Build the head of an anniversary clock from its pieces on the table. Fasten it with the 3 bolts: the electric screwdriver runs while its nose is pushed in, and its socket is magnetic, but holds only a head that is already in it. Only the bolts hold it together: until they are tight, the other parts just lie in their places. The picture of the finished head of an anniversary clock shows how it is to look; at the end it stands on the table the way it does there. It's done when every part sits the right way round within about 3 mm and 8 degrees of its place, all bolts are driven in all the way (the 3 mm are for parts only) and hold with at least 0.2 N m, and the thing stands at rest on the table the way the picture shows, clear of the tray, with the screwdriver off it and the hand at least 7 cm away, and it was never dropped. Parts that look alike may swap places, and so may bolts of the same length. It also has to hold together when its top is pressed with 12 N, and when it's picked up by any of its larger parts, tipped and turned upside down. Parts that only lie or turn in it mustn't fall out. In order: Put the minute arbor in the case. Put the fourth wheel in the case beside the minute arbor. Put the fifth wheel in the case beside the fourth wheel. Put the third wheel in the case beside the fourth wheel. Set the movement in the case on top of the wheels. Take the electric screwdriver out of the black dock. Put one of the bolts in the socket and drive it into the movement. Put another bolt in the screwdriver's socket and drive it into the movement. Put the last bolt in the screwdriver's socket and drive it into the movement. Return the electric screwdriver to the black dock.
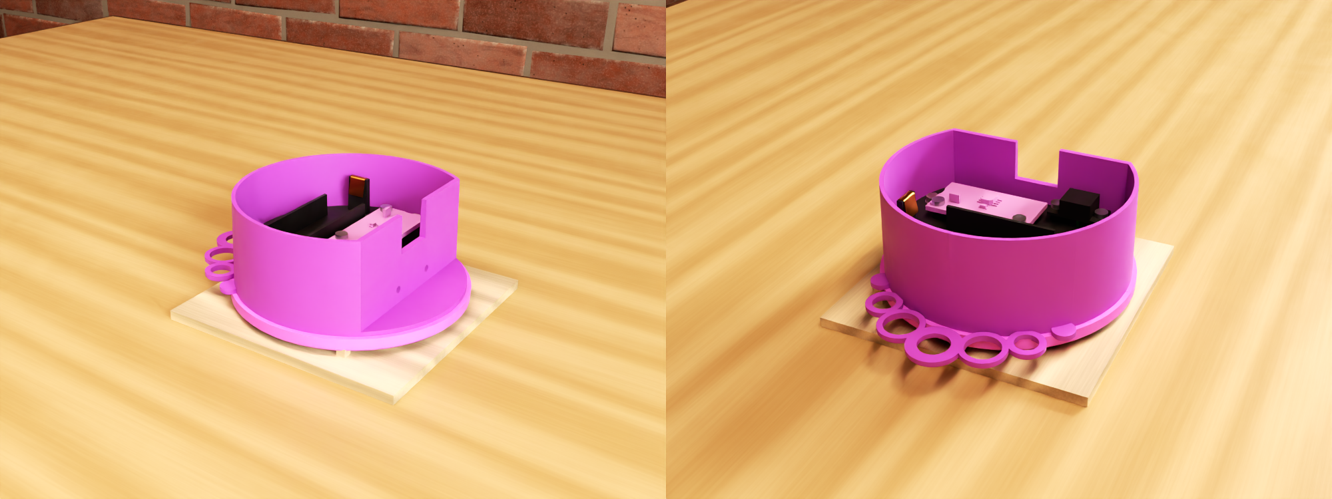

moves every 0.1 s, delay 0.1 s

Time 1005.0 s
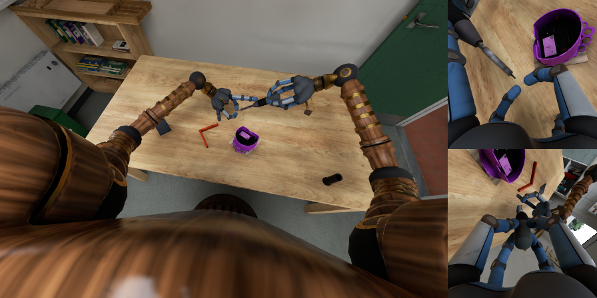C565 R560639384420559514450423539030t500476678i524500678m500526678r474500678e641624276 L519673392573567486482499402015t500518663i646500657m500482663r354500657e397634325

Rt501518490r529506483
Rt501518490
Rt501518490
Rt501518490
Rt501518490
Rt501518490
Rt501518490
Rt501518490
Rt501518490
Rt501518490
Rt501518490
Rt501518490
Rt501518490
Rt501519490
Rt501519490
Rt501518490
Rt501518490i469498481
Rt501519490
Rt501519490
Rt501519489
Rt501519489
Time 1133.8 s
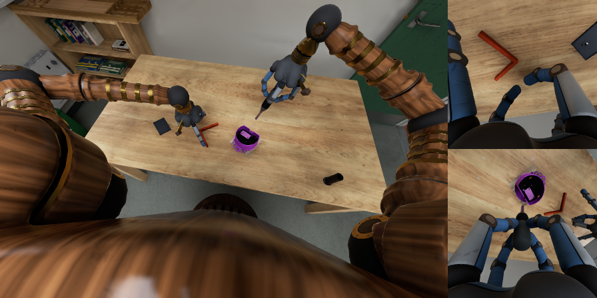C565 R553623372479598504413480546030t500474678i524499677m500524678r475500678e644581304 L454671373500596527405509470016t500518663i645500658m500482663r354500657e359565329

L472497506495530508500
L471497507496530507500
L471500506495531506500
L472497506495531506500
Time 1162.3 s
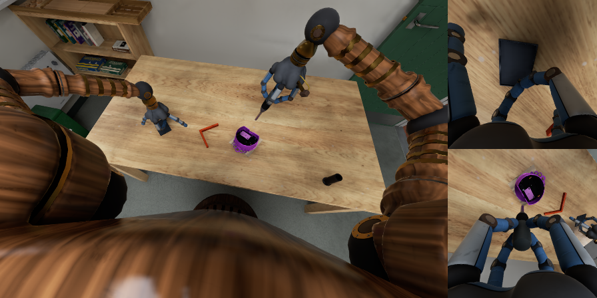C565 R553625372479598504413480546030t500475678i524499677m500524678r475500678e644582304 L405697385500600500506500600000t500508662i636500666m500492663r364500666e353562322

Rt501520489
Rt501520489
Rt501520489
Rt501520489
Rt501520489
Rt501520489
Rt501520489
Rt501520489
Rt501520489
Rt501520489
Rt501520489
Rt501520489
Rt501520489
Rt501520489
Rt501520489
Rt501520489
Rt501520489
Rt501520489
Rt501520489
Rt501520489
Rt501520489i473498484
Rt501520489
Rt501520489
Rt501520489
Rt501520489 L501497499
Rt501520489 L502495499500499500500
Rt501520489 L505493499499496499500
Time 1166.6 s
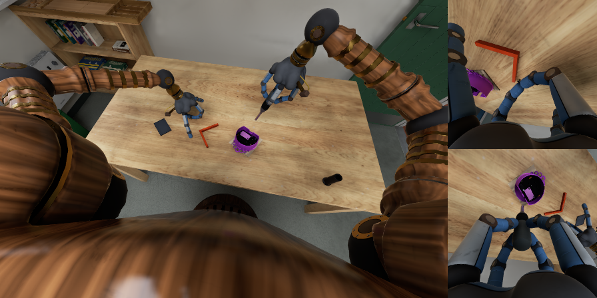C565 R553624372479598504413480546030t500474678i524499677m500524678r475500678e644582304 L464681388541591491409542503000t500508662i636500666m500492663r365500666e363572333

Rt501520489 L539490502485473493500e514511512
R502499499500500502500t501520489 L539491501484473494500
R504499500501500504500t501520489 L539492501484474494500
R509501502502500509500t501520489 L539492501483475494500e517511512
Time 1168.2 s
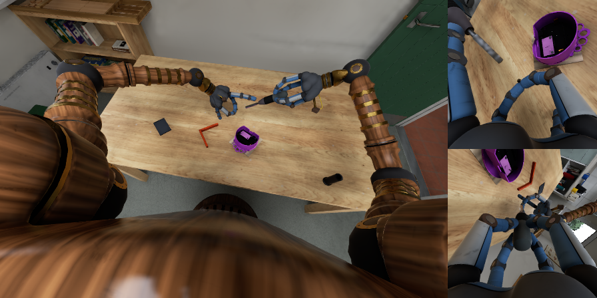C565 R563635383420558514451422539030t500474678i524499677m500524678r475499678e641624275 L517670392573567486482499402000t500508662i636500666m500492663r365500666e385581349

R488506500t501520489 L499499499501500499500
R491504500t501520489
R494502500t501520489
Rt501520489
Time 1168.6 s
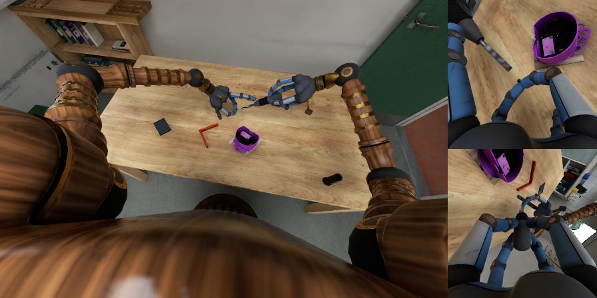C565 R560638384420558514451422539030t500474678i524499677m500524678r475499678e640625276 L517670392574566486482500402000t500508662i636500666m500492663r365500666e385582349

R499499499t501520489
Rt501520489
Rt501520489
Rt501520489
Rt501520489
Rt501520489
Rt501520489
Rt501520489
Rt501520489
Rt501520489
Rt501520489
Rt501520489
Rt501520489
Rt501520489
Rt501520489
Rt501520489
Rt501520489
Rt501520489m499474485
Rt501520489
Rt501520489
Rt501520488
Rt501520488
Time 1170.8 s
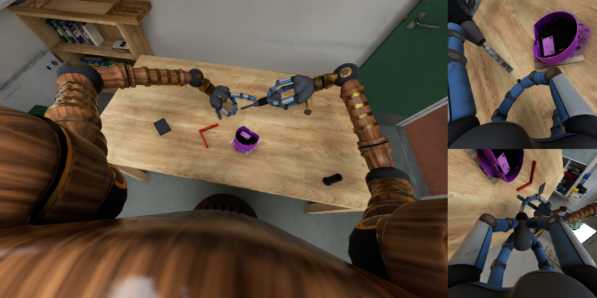C565 R559638384420558514451422539030t500474678i524499677m500524678r475499678e639625276 L517670392573566486482500402000t500508662i636500666m500492663r365500666e385582349

Rt501520489
Rt501520489
Rt501520489
Rt501520489r529499482
Rt501520489
Rt501520489m499473484
Rt501520489
Rt501520489
Rt501520489
Rt501520489
Rt501520489
Rt501520489
Rt501520489
Rt501520489
Rt501520489
Rt501520489
Rt501520489
Rt501520489
Rt501520489
Rt501520489
Rt501520489
Rt501520489
Rt501520489
Rt501520489
Rt501520489
Rt501520489
Rt501520489
Rt501520489
Rt501520489
Rt501520489
Rt501520489
Rt501520489 L501499498
Rt501520489 L504498498
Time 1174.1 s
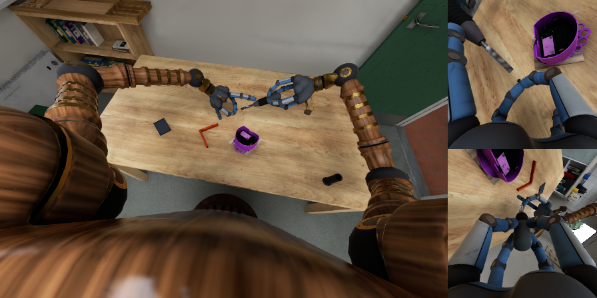C565 R559638384420558514451422539030t500475677i524499677m500524678r475500678e639625276 L517670392574566486482500402000t500508662i636500666m500492663r365500666e385582349

Rt501520489 L506498497
Rt501520489 L507497497
Rt501520489i473499483 L508497497
Rt501520489 L507497497
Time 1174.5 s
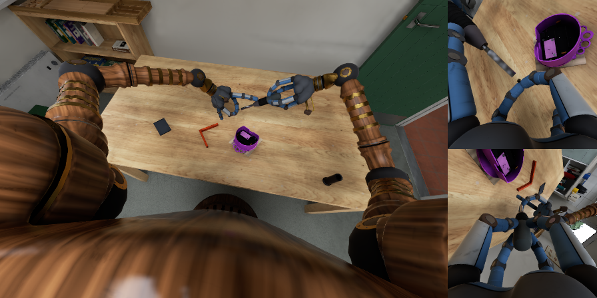C565 R559638384420558514451422539030t500475677i524499677m500524678r475500678e639625276 L520669391573566486482500402000t500508662i636500666m500492663r365500666e387581350

Rt501520489 L505497498
Rt501520489
Rt501520489
Rt501520489
Rt501520489
Rt501520489
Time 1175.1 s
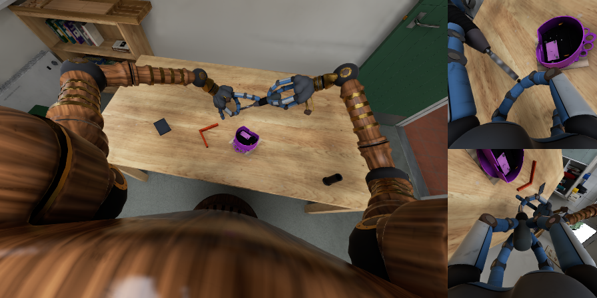C565 R559638384420558514451422539030t500475677i524499677m500524678r475500678e639625276 L522668391574566486482500402000t500508662i636500666m500492663r365500666e388581350

Rt501520489
Rt501520489
Rt501520489
Rt501520489
Rt501520489
Rt501520489
Rt501520489
Rt501520489
Rt501520489
Rt501520489
Rt501520489
Rt501520489
Rt501520489
Rt501520489
Rt501520489
Rt501520489
Rt501520489
Rt501520489
Rt501520489
Rt501520489 L500499498
Rt501520489
R500499499t501520489 L501499498
Rt501519490 L502498499
Rt501519490 L502497499
Rt501520489 L502497498
Rt501520489 L503497498
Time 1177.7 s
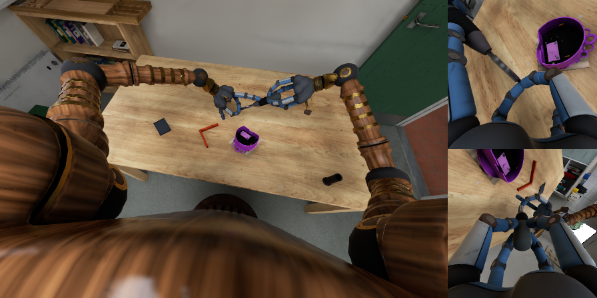C565 R559638384420558514451422539030t500474678i524499677m500524678r475500678e639625276 L523668391573566486482500402000t500508662i636500666m500492663r365500666e388580351

R499498498501500500500t501520489 L503497498
R499498498507495499500t501520489
R499499499515489498500t501520489
R498500499519485497500t501520489e498500504 Lm501502498
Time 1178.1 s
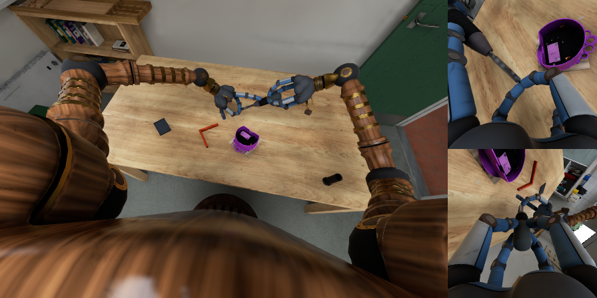C565 R560638384420558514448421531030t500475678i524499677m500524678r475500678e639626276 L523667390573567486482500402000t500508663i636500665m500492663r365500666e388580351

R498499499520484497500t501520489
R498499499520485497500t501520489
R498499499518487497500t501520489
R498499499506496499500t501520489
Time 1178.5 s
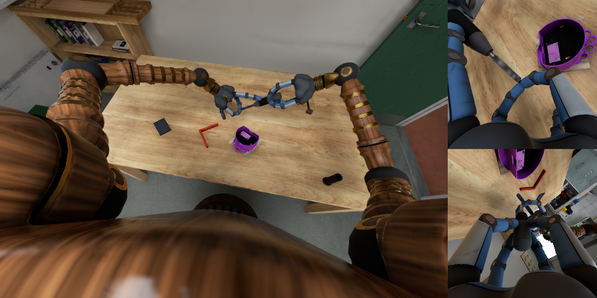C565 R560638384420559513440420494030t500474678i524499677m500524678r475500678e638626276 L523667390573567486482500402000t500508663i636500665m500492662r365500666e389580351

R498499498491507502500t501520489i473500484
R498499498482514504500t501520489e501497501
R498499499480515505500t501520489
R498499499481515504500t501520489
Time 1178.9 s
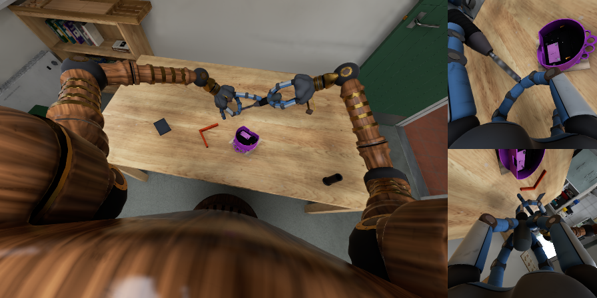C565 R560638384420558514443419512030t500475678i524499677m500524678r475500678e639626276 L523668390573567486482500402000t500508662i636500665m500492662r365500666e389580351

R498499499482514504500t501520489
R498499499481514504500t501520489
R499500499480515504500t501520489e503496503
R499499499480515504500t501520489i473499484
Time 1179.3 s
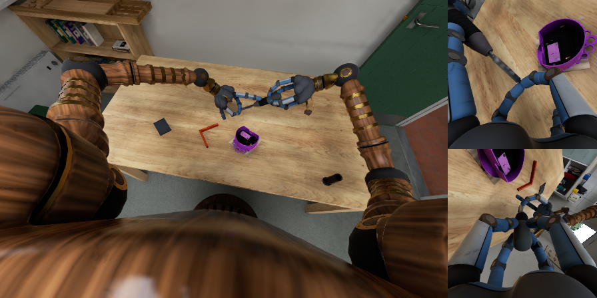C565 R560638384420558514454425547030t500475677i524499677m500524678r475500678e640625276 L523668390573567486482500402000t500508662i636500665m500492662r365500666e389580351

R499499499481515504500t501520489
R498499499481515504500t501520489 Lm502502498
R498499499483513504500t501520489
R498499499495504502500t501520489
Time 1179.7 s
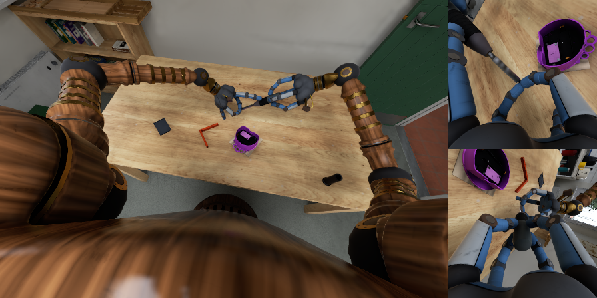C565 R560638384420559515471441575030t500475678i524499677m500524678r475500678e641624275 L523667390573567486482500402000t500508662i636500665m500492662r365500666e388580351

R498499499510493499500t501520489e499499503 Lm501502499
R498499499518486497500t501520489 L500499499
R499499499521484497500t501520489 L499499499
R499499499520485497500t501520489 L498500500
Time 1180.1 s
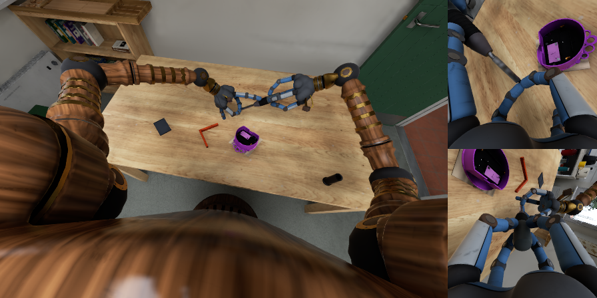C565 R559638384420559515462432563030t500475678i524499677m500524678r475500678e640624276 L523667390573567486482500402000t500508662i636500665m500492662r365500666e388580351

R499499499519486497500t501520489 L497501500
R499499498513491498500t501520489 L495503499
Rt501520489 L494503499
Rt501520489 L493504500
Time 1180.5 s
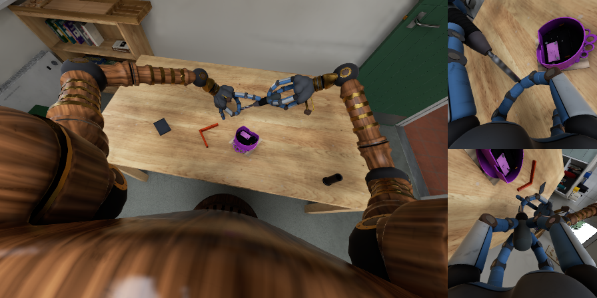C565 R559638384420558515451423539030t500474678i524499677m500524678r475500678e639626275 L522668390574566486482500402000t500508662i636500665m501492662r365500666e388581350

Rt501520489 L493504500
Rt501520489 L493504500
Rt501520489 L494504500
Rt501520489 L496503500
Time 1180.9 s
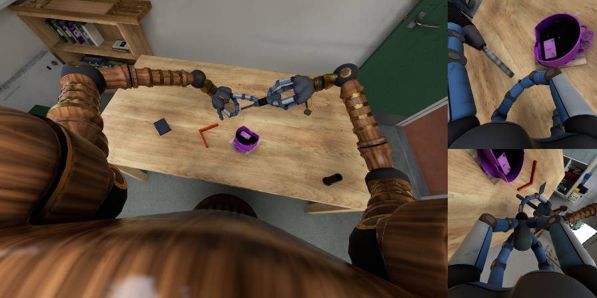C565 R559638384420558515450422539030t500474678i524499677m500524678r475500678e639626275 L519671391574566486482500402000t500508662i636500665m501492662r365500666e386583349

Rt501520489 Le504500502
R500498499t501520489
R500498499t501520489
Rt501520489
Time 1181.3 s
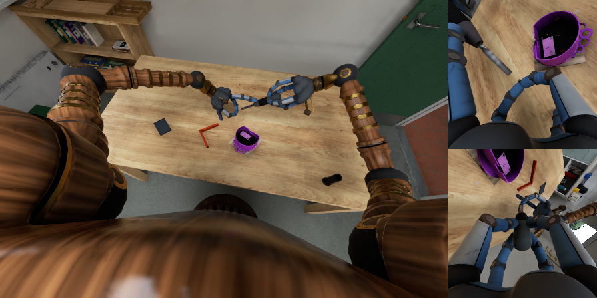C565 R559639384420558515450422539030t500474678i524499677m500524678r475500678e639626275 L519672391574566486482500402000t500508662i636500665m501492662r365500666e386583349

Rt501520489i473500483
Rt501520489
Rt501520489
Rt501520489
Rt501520489
Rt501520489
Rt501520489
Rt501520489 Lm500502499
Rt501520489
Rt501520489
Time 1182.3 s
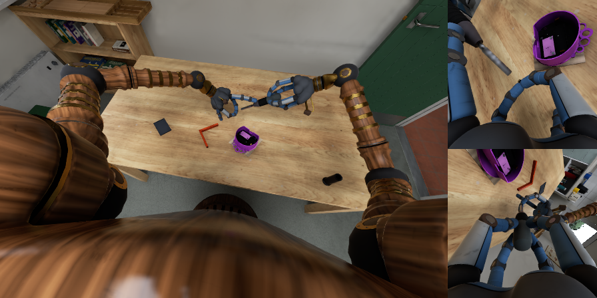C565 R559639384420558515450422539030t500474678i525499677m500524678r475500678e639626275 L519672391573566486482500402000t500508662i636500665m501492663r365500666e386583349

Rt501520489
Rt501520489m500473483
Rt501520489
Rt501520489
Rt501520489
Rt501520489
Rt501520489
Rt501520489
Rt501520489
Rt501520489m499473484r528499483
Rt501520489
Rt501520489 Lm499502499
Rt501520489
Rt501520489
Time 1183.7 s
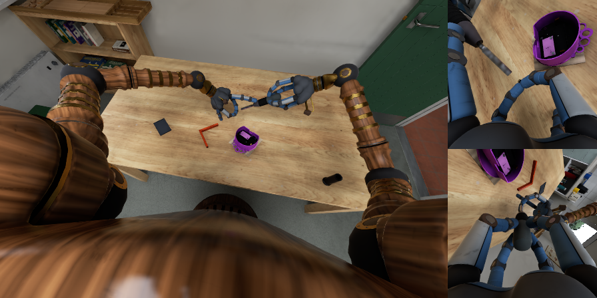C565 R559639384420558515450422539030t500474678i525499677m500524678r475500678e639626275 L519672391573566486482500402000t500508662i636500665m500492663r365500666e386583349

Rt501520489
Rt501520489
Rt501520489
Rt501520489
Rt501520489
Rt501520489
Rt501520489
Rt501520489
Rt501520489
Rt501520489 Lm500502498
Rt501520489
Rt501520489
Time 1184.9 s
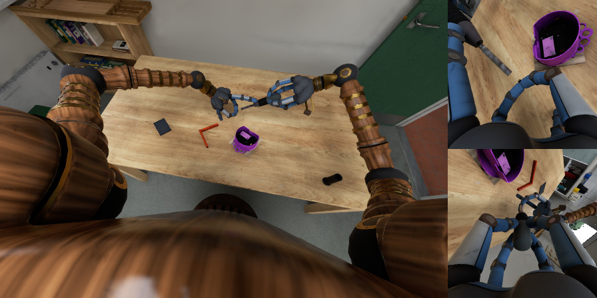C565 R559639384420558515450422539030t500474678i525499677m500524678r475500678e639626275 L519672391573566486482500402000t500508662i636500665m500492662r365500666e386583349

Rt501520489
Rt501520489
Rt501520489
Rt501520489
Rt501520489
Rt501520489
Rt501520489
Rt501520489
Rt501520489
Rt501520489
Rt501520489 Lm501502499
Rt502520489
Rt502520489
